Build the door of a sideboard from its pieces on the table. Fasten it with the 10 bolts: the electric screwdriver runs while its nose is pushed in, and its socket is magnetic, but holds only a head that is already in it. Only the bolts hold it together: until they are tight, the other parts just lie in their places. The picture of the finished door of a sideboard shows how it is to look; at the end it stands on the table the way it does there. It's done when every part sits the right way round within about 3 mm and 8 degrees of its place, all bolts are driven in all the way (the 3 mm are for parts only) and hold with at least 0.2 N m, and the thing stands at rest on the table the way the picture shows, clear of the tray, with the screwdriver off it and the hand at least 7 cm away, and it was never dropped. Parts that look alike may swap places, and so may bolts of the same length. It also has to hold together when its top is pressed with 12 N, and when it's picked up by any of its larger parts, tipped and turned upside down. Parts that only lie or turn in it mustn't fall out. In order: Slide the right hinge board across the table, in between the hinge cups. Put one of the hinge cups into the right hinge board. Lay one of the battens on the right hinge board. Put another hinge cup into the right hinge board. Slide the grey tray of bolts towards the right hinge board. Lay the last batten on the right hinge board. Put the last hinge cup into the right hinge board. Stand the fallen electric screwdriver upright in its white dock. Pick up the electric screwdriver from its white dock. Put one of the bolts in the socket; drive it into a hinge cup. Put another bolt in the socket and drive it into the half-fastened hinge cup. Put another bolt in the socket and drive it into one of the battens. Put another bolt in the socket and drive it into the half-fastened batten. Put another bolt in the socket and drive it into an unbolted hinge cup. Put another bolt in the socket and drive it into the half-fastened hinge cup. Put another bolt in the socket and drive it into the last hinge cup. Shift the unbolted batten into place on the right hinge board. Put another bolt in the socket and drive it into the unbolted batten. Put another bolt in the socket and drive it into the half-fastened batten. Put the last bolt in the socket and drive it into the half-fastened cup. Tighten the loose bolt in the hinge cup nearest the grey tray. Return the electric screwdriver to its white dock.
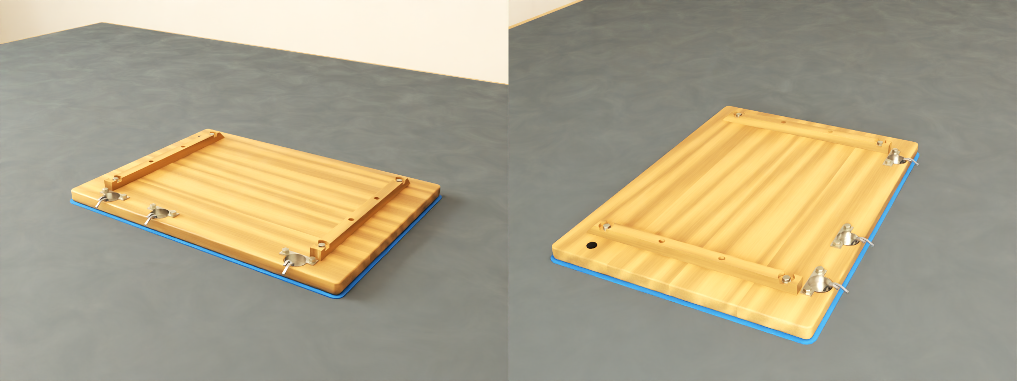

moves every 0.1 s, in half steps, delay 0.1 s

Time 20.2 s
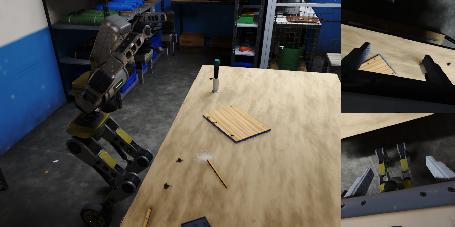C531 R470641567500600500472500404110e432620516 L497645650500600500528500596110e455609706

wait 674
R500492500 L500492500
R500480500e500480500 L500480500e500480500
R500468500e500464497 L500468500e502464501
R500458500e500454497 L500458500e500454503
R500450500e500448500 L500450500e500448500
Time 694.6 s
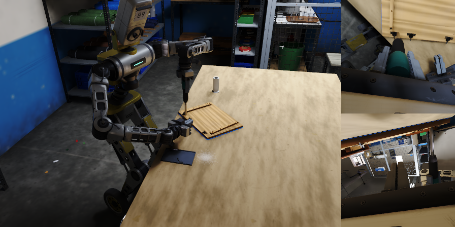C531 R523706574559514580419500559002e422678522 L518682614500600500533500406036e551639677

L501462493500510500500
L503462487500516500500
L506464481500526500500e496474486
L510466477500536500500e495464488
L512468471500542500500
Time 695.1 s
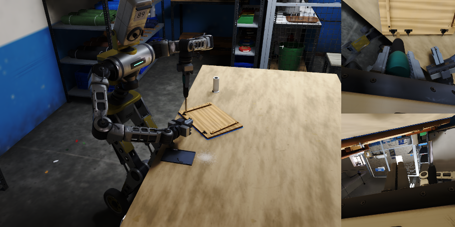C531 R523706574559514580419500559002e422678522 L519671611500600500517500401036e550632673

L512472465498550499500e493474475
L513478461498554499500e491472474
L513476461500556500500
L513476461500558500500e491478471
L514478459500558500500e488472474
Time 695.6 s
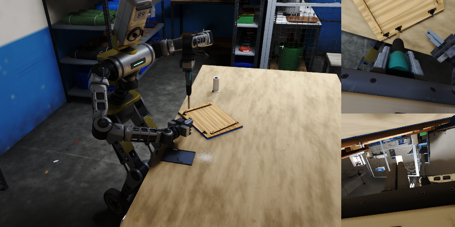C531 R523706574559514580419500559002e422678522 L523664601500600500468500405036e548626665

L514476459500556500500
L516476461500556500500e488480471
L513478461498556499500e484474473
L509480460498552499500
L503486460500544500500
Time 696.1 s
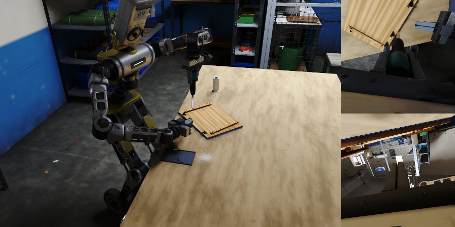C531 R523706574559514580419500559002e422678522 L527659591500600500428500431036e545621658

L497492460500536500500
L490500462500528500500
L485504466500518500500e485496468
L484506470500510500500
L484508476
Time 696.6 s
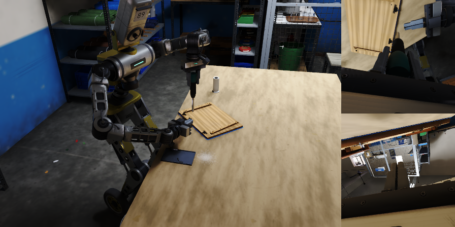C531 R523706574559514580419500559002e422678522 L525658580500600501410500457036e542621648

L485510481
L491508486
L494506492
hold
L500500500
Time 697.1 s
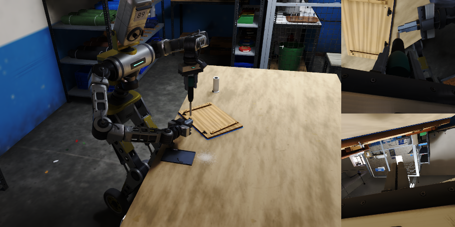C531 R523706574559514580419500559002e422678522 L522661575500600500409500458036e540621643

hold
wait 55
L498500499
L500504497
L502506494
L502508494
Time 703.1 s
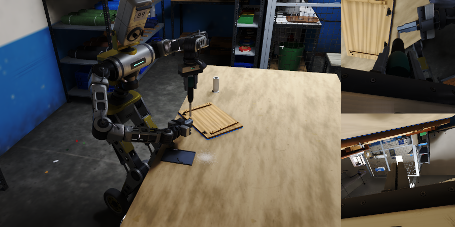C531 R523706574559514580419500559002e422678522 L522661575500600500409500458036e540622643

L502508494
L501506496
L500502497
L498500499
hold
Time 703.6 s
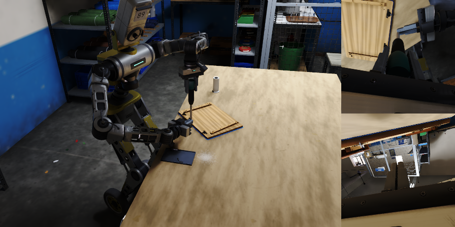C531 R523706574559514580419500559002e422678522 L523664574500600501409500458036e540623642

hold
L500498500
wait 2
L500500500
L500502500
L500504503500490500500
L500502503500474500500
L502502501500464500500
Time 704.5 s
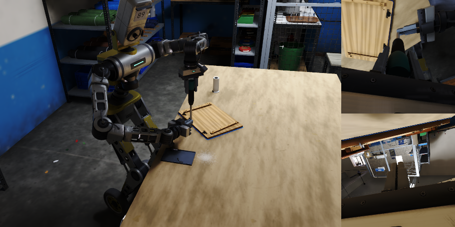C531 R523706574559514580419500559002e422678522 L523664574500600500410500456036e540623642

R500496500501500498500 L499500502500462500500
L499500502500462500500
L497500500500462500500
L498500499499462502500
L500498497499462502500
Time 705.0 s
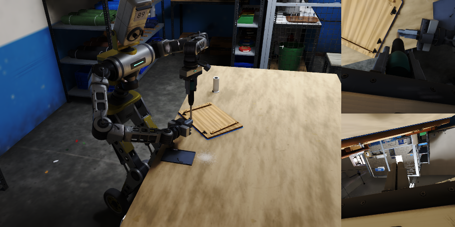C531 R523706574559514580419500559001e422678522 L523665574500600500431500427036e540623643

L501498498499462502500
L501500498499462502500
L503500500500462500500
L503500503500462500500
L502500504498462499500
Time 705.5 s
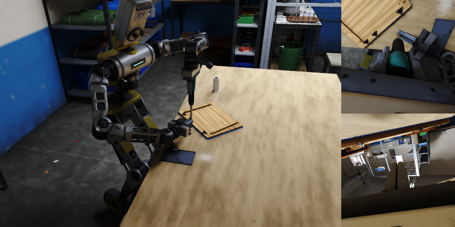C531 R523706574559514580419500559001e422678522 L523665574500600500462500407036e540623643

L500500503498462499500
L499500502500464500500
L497500500500464500500
L497500500500462500500
L498500499500462500500
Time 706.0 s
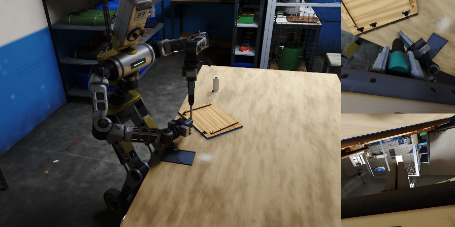C531 R523706574559514580419500559001e422678522 L523665574500600500497500400036e540622644

L500500497500462500500
L501500498500462500500
L502500501500462500500
L500500503500462500500
L500500503500482500500
